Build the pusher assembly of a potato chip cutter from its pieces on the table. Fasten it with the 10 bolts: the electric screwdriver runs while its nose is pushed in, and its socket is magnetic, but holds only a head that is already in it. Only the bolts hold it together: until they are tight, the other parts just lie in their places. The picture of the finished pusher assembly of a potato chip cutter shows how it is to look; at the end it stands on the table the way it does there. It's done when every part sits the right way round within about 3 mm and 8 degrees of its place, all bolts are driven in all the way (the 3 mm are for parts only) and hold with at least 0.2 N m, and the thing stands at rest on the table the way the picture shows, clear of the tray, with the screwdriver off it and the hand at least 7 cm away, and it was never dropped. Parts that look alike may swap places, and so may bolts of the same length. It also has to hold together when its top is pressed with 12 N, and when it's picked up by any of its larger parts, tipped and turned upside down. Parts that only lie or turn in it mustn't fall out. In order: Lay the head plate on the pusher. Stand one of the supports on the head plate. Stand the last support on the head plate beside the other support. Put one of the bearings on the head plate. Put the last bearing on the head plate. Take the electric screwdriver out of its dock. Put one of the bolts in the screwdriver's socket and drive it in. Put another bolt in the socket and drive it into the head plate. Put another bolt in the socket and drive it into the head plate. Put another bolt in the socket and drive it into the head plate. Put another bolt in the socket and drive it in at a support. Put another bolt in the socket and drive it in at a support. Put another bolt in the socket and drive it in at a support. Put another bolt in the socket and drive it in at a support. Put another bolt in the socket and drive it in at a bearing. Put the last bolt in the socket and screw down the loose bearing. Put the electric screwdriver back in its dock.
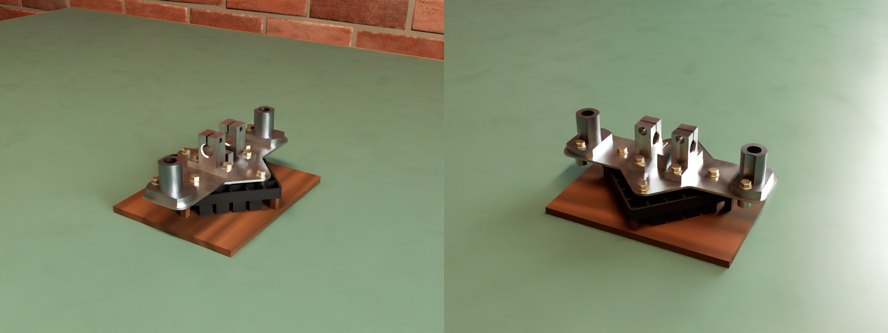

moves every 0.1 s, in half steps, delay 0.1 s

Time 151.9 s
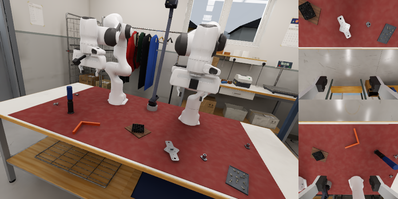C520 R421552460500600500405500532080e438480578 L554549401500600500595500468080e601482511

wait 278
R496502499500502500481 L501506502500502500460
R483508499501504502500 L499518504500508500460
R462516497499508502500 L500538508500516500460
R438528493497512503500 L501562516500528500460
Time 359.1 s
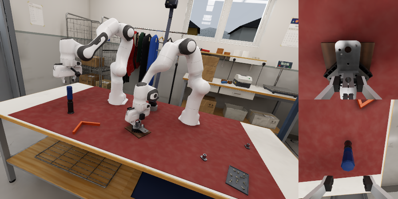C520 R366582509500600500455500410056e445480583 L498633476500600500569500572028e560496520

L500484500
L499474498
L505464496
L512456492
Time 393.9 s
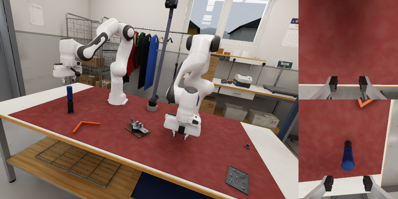C520 R366582509500600500455500410056e445480583 L564619425500600500595500469040e589486504

L604500463
L607498473499496498500
L611496480
L612498484
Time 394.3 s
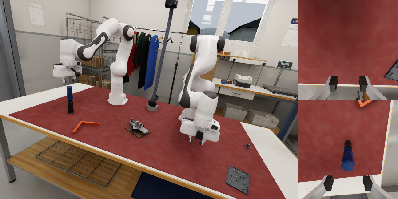C520 R366582509500600500455500410056e445480583 L586618418500600501596500472040e594487500

L613504486500498500500
L612504490500496500500
L610500493
L610496499
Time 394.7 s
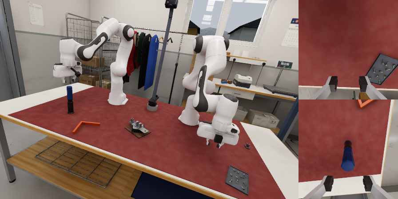C520 R366582509500600500455500410056e445480583 L610619416500600501596501473040e599487498

L610498505499498498500e519502492
L608498514499496498500
L606500521500496500500
L606500527500496500500
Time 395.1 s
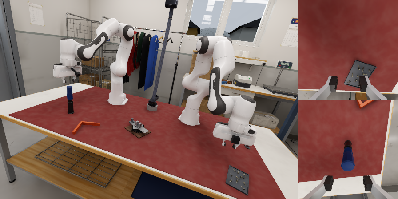C520 R366582509500600500455500410056e445480583 L633618418500600500597500474040e604487496

L607500529
L608500533499496498500
L609500537
L605498544500496500500
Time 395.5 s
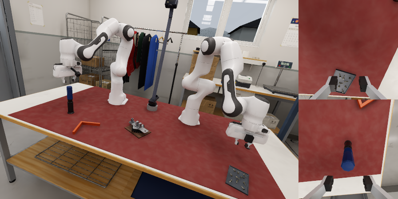C520 R366582509500600500455500410056e445480583 L653618424500600500597500476040e610487496

L599496552500496500500
L594496558499496498500
L589498561499496498500
L583498569502496499500
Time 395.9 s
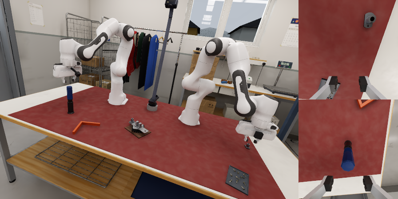C520 R366582509500600500455500410056e445480583 L674618435500600500598500478040e617487496

L575498578502494499500
L560504578500494500500
L546512570500494500500
L532524553e509510483
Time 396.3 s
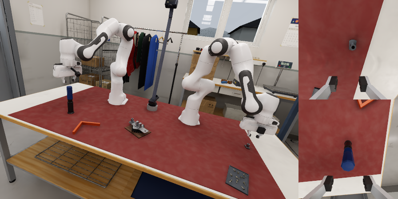C520 R366582509500600500455500410056e445480583 L691618453499600500598501482040e622487500

L520536532499496498500
L508544514
L504542505502496499500
L501532502
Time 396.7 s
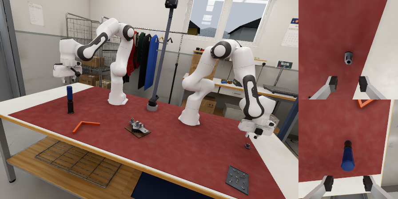C520 R367582509500600500456500410056e445480583 L695625459500600500599500484040e625490494

L500522500
L500510500
L500504500
hold
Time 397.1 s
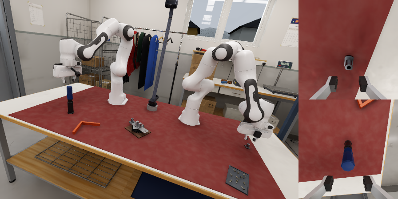C520 R366582509500600500455500410056e445480583 L695629459500600501599500485040e626493490

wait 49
L500502500500500500494
L499512498500504500500
L501522498500508500500
L501534498500508500500
L501538498498508501500
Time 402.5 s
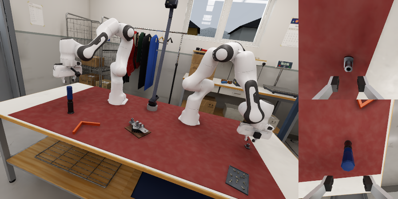C520 R366582509500600500455500410056e445480583 L695632459500600501598500482034e627494488

L499536498
L500526500
L498520501
L501514502
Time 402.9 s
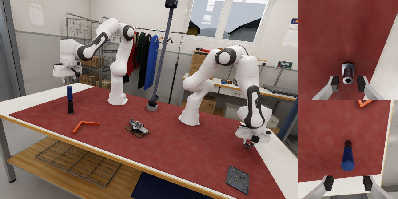C520 R366582509500600500455500410056e445480583 L695639458499600500598501479034e631498483

L502508499
L502504499
hold
L498502501
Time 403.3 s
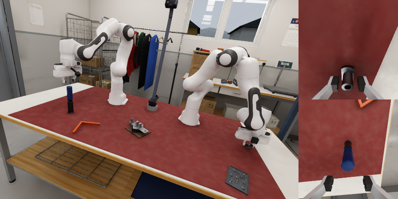C520 R366582509500600500455500410056e445480583 L695641458500600500598500479034e632500482

hold
hold
L500500500500500500466
hold
hold
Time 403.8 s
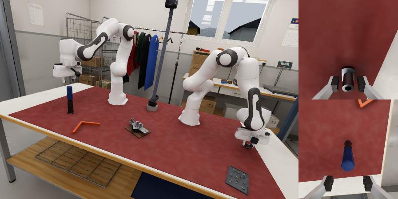C520 R366582509500600500455500410056e445480583 L695641459500600500598500479034e633500482

hold
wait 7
L500498500
L500492500
L500478500
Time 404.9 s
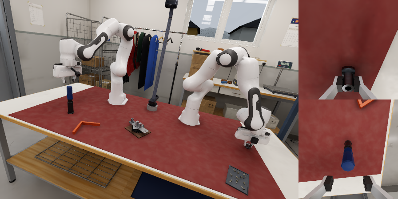C520 R366582509500600500455500410056e445480583 L695641459500600500598500479018e633500482

L502464499
L502460499
L501466502
L499478502
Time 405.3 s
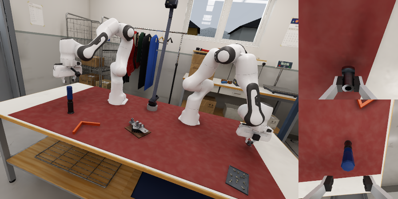C520 R366582509500600500455500410056e445480583 L695634459500600500598500479018e630496486

hold
hold
hold
hold
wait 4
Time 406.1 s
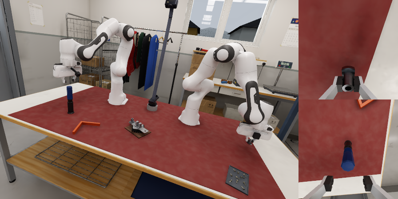C520 R366582509500600500455500410056e445480583 L695632459500600500598500479018e628494488

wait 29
L498494499
L492482500500502500500
L484464496500506500500
L474448489500508500500
L465444473502508499500
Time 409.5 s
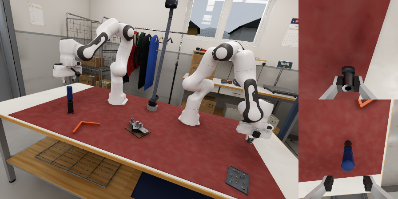C520 R366582509500600500455500410056e445480583 L693629459500600500597500477018e626492491

L459454452502510499500
L453470432500510500500
L445486418500510500500
L434496417500510500500
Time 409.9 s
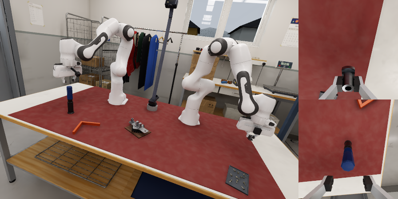C520 R366582509500600500455500410056e445480583 L686620451500600500596500472018e621487499

L423500423500510500500e468506476
L413500432498508501500
L403498439500508500500
L399498446500508500500
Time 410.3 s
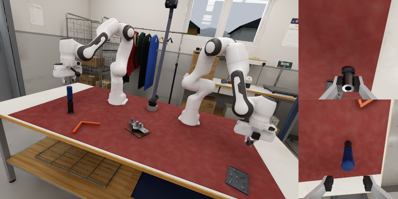C520 R367582509500600500455500410056e445480583 L669619433500600500594500465018e615488495

L395498454498508501500
L394498460499506502500
L394498466501506502500
L393498471500506500500
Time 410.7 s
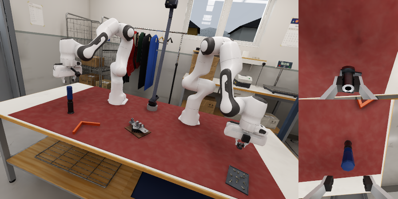C520 R366582509500600500455500410056e445480583 L650619423500600500592500461018e609487496

L393498477500506500500
L390498486500506500500
L388500493501506502500
L384500496501506502500
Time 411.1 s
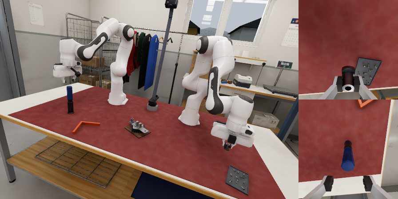C520 R366582509500600500455500410056e445480583 L625618417501600500590500457018e604487497

L386500496500506500500
L385500500498506501500
L390502509501506502500
L391502519501506502500
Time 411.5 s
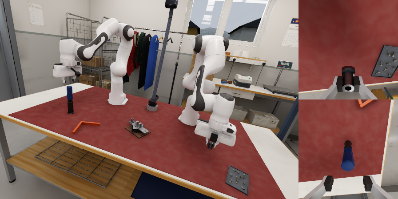C520 R366582509500600500455500410056e445480583 L600618416501600500589499454018e598487499

L391500528500506500500
L393500532500506500500
L397502532501508502500
L397502534501508502500
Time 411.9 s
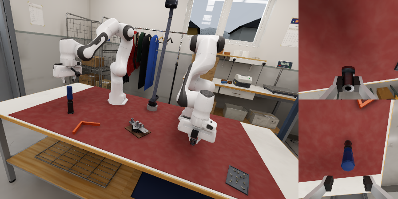C520 R366582509500600500455500410056e445480583 L577619421501600500587499450018e593486501

L399500540500506500500e470502517
L399500546500506500500
L401502552500508500500
L402502558501508502500
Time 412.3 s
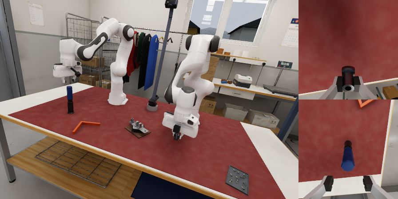C520 R366582509500600500455500410056e445480583 L556619429501600500584500446018e588487504

L407498567501508502500
L415496571501508502500
L417496572500510500500
L417498572500510500500
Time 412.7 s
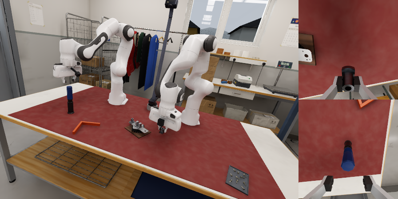C520 R366582509500600500455500410056e445480583 L536619442500600500581500441018e584487509

L419500572500512500500
L429506565501510502500
L444514552501510502500
L463522536501508502500
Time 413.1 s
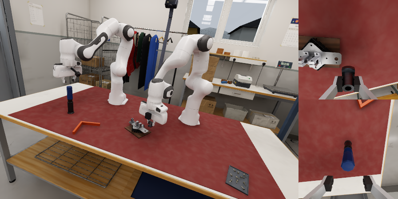C520 R366582509500600500455500410056e445480583 L519619457501600500576499436018e580487512

L480532518500506500500
L493536506500504500500
L500536500500504500500
L502530499501504502500
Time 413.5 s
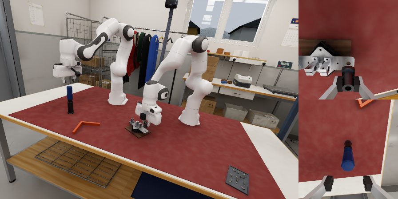C520 R366582509500600500455500410056e445480583 L513626462501600500573499432018e573490511

L500522500
L499512498
hold
hold
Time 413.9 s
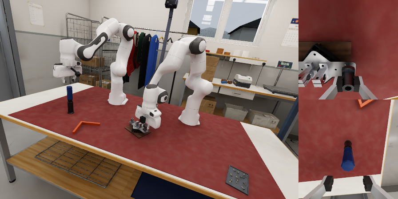C520 R366582509500600500455500410056e445480583 L513631462500600500572500431018e570493509

hold
hold
hold
hold
L500500500
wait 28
L500502500
L500504500501500498500
L499506498
L499508498
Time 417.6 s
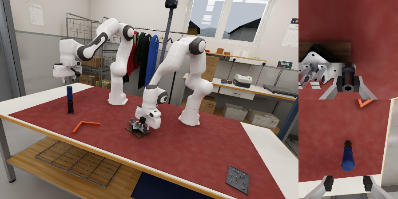C520 R366582509500600500455500410056e445480583 L513631462501600501572500431018e570493509

L500510500
L500508500
L499504498
L499502498
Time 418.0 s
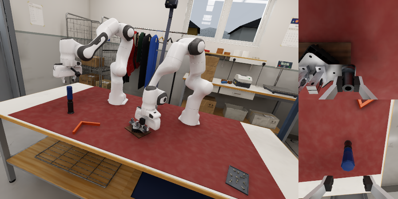C520 R366582509500600500455500410056e445480583 L513633461501600501572500431018e568494508

L500502500
hold
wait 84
R500500500500502500494
R498506501500508500500
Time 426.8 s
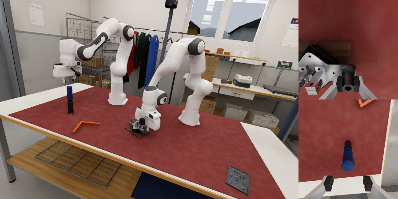C520 R366582509500600500455500410056e445480583 L513633461501600501572500431018e568494508

R498512501500516500500
R497520503500528500500
R497526503500534500500
R499532502500532500500
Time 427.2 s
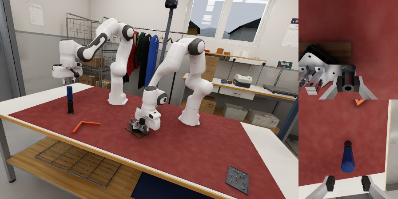C520 R366584509500600500448500415050e444480582 L513633461501600501572500431018e568494508

R500534500500524500500
R500534500500514500500
R501536502
R500534500
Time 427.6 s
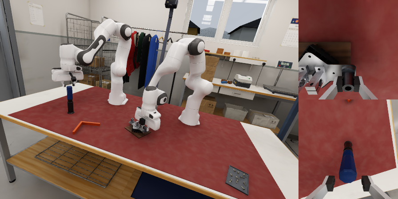C520 R366591509500600500430500428050e440480579 L513633461501600501572500431018e568494508

R500532500
R502528499
R502524499
R502518499
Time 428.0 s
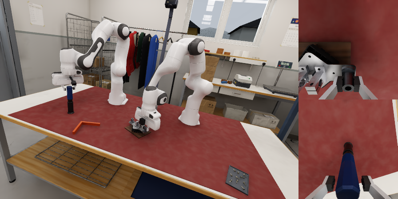C520 R366597509500600500430500428050e435480577 L513633461501600501572500431018e568494508

R502514499
R500510500
R500508500
hold
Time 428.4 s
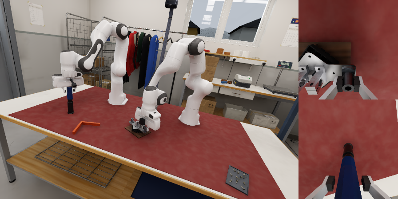C520 R366601509500600500430500428050e433480576 L513633461501600501572500431018e568494508

R500502500
R498502501
R498502501500500500460
R500502500500500500460
R501502502500500500460
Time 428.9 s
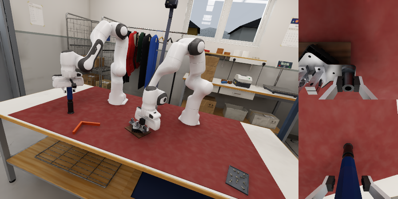C520 R366602509500600500430500428049e432480576 L513633461501600501572500431018e568494508

R501502502500500500460
R500502500500500500490
R500502500500500500490
R500502500500500500490
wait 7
R500500500
R500494500
R498486501
R498474501
